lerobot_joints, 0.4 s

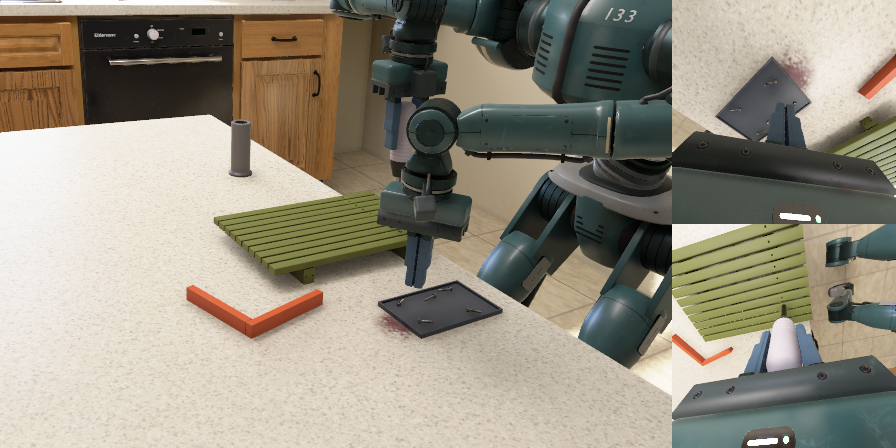R joints 96 26 -87 102 -84 94 -13, 425 -60 184, 1 0 -100, -100 0 -1, 33. L joints 84 27 -94 78 -93 82 -93, 531 128 57, 0 0 -100, 57 -82 0, 2. Torso joints 323. Base. Camera 1110 766 490, -52 -76 -39, -84 54 7
{"right_j1.pos": 95.8, "right_j2.pos": 26.0, "right_j3.pos": -87.2, "right_j4.pos": 102.3, "right_j5.pos": -84.1, "right_j6.pos": 93.8, "right_j7.pos": -13.4, "right_grip.pos": 30, "left_j1.pos": 84.2, "left_j2.pos": 26.8, "left_j3.pos": -94.4, "left_j4.pos": 78.5, "left_j5.pos": -93.4, "left_j6.pos": 82.1, "left_j7.pos": -93.0, "left_grip.pos": 2, "t1.pos": 322.6, "forward.pos": 0.0, "left.pos": 0.0, "turn_left.pos": 0.0}

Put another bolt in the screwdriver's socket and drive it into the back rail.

{"right_j1.pos": 95.4, "right_j2.pos": 26.1, "right_j3.pos": -87.5, "right_j4.pos": 102.5, "right_j5.pos": -84.4, "right_j6.pos": 93.4, "right_j7.pos": -13.5, "right_grip.pos": 0, "left_j1.pos": 84.2, "left_j2.pos": 26.8, "left_j3.pos": -94.4, "left_j4.pos": 78.3, "left_j5.pos": -93.4, "left_j6.pos": 82.1, "left_j7.pos": -93.1, "left_grip.pos": 0, "t1.pos": 322.3, "forward.pos": 0.0, "left.pos": 0.0, "turn_left.pos": 0.0}
